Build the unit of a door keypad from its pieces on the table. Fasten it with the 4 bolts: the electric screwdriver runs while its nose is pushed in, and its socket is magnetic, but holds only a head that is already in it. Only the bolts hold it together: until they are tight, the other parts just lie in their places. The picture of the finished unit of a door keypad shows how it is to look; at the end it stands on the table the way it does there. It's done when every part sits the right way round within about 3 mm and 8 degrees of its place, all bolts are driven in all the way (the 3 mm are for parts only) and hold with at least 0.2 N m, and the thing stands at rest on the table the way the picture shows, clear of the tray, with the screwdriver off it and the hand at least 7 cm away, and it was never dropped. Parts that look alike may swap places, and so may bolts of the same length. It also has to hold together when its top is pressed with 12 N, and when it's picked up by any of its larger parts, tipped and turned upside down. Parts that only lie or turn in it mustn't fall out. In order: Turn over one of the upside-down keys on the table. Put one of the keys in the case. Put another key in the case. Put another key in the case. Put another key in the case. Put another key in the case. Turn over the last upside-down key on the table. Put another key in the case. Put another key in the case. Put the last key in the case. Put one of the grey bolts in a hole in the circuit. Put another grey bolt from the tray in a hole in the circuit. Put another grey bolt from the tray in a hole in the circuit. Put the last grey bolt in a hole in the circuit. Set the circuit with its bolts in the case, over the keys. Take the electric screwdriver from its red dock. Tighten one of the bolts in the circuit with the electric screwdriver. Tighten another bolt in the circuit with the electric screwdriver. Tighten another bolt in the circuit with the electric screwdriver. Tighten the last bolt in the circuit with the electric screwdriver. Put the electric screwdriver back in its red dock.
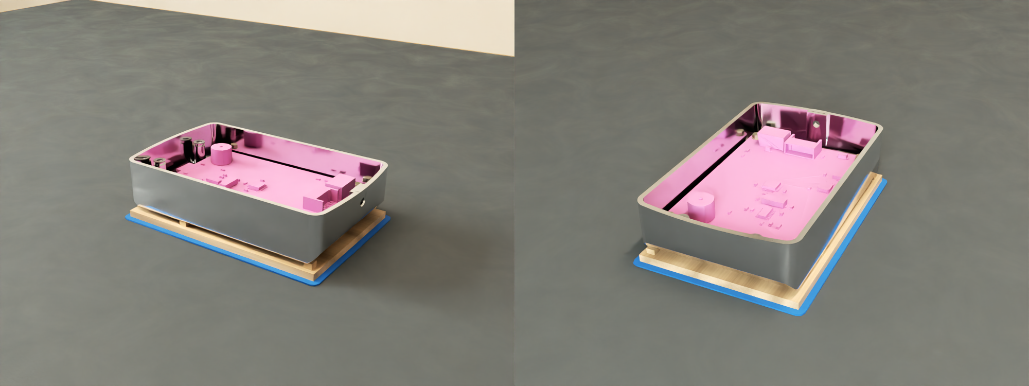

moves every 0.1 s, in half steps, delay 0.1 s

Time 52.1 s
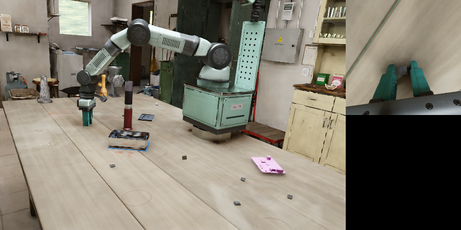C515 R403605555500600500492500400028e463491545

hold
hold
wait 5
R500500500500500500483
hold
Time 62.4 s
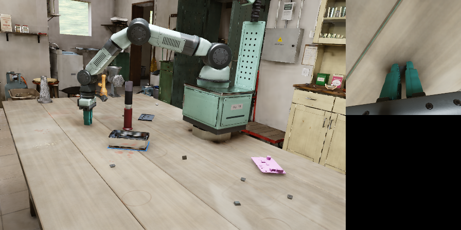C515 R403604556500600500492500400014e463491545

R499480498
R503460493500496500500
R508442484500492500500
R518442463500478500500
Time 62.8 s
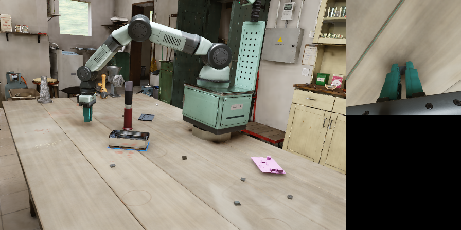C515 R404597554499600500495500400014e465484544

R530458439499462498500
R540474419500450497500
R545484411502446499500
R549488411500444500500
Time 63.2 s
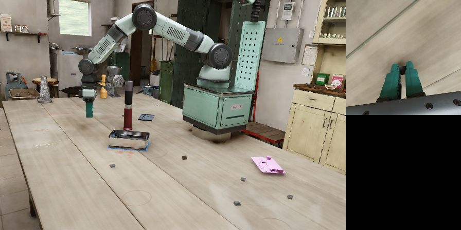C515 R413590536500600501533501405014e470474537

R554490414500444500500
R559490421500444500500
R565490426499444498500e530466466
R574490435499444498500
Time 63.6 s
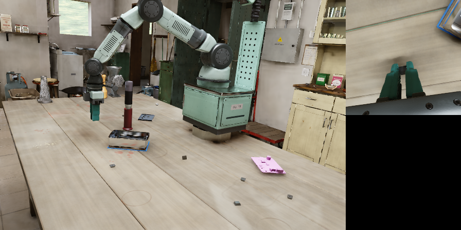C515 R424588521500600500564500423014e476467530

R581492444500446500500
R587492450500448500500
R591492455500450500500
R591494462500450500500
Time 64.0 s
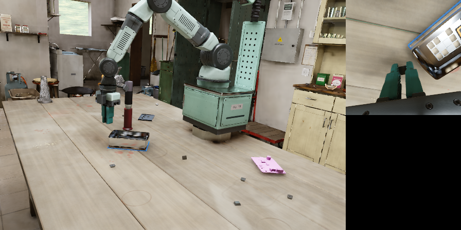C515 R444586509499600500591501458014e483458525

R595496464499450498500
R590500467500454497500
R583504468502458499500
R561510476500466500500
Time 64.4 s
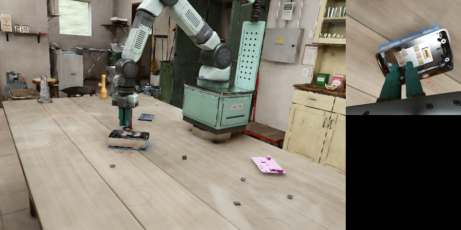C515 R461586503500600500599500487014e490453521

R537516486500480500500
R515514494500492500500
hold
hold
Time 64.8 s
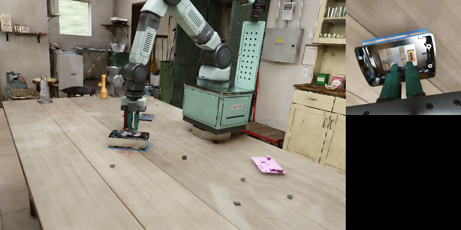C515 R466589501500600500600500496014e490454518

hold
R500500500
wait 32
R500508500
R501522502
R500540503
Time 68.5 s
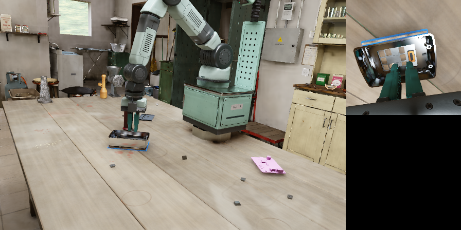C515 R466592501500600500600500496014e489455518

R501556504
R501552502
R501534502
R500514500
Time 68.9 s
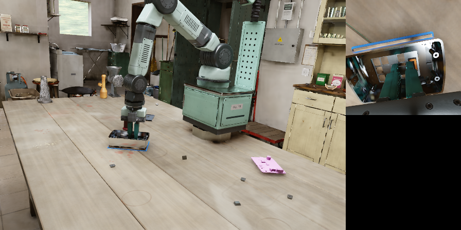C515 R466601501500600500600500496014e485463515

R500508500
R499504498
hold
hold
hold
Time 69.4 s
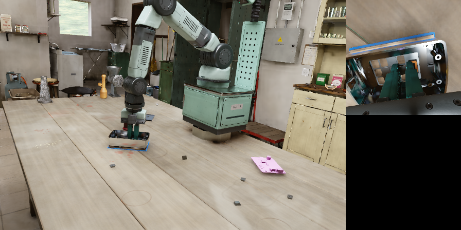C515 R466601501500600500600500496014e485464514

hold
hold
hold
hold
hold
hold
R499500498
R498498497
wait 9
R501500502
R501498502
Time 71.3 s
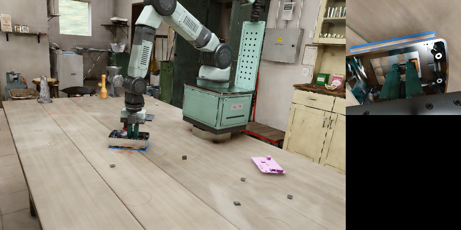C515 R466601501500600500600500496014e485464514

R501498502
hold
hold
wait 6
R500500500500500500514
